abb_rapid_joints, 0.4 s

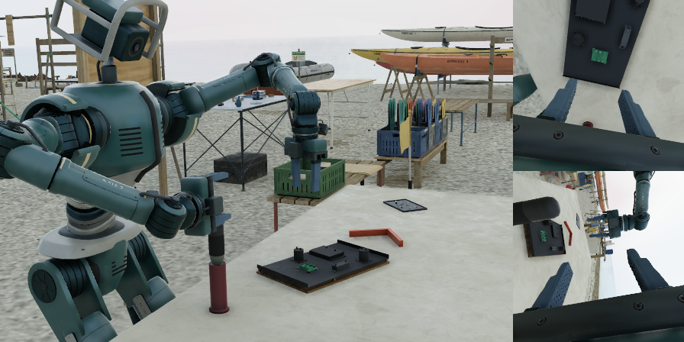R joints 104 64 -129 105 16 55 145, 417 -142 1060, 0 100 -5, -6 5 100, 75. L joints 120 47 -124 106 -72 76 116, 446 235 1006, -1 1 -100, 91 -41 -1, 58. Torso joints 406. Base. Camera 1066 -1271 1379, -44 87 -20, 90 45 -3
T_ROB_R: MoveAbsJ [104.2,64.4,-129.0,104.9,16.0,55.1,145.1], vmax, fine, tool0;
T_ROB_R: g_MoveTo 75.2;
T_ROB_L: MoveAbsJ [120.5,47.1,-123.8,105.5,-72.2,75.8,116.2], vmax, fine, tool0;
T_ROB_L: g_MoveTo 57.8;
Set_torso [406.3];
Set_base [0.0,0.0,0.0];

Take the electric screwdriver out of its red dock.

T_ROB_R: MoveAbsJ [107.7,73.3,-123.6,105.9,-9.5,57.3,144.6], vmax, fine, tool0;
T_ROB_R: g_MoveTo 75.3;
T_ROB_L: MoveAbsJ [120.3,47.1,-123.9,105.6,-72.3,75.6,116.2], vmax, fine, tool0;
Set_torso [407.5];
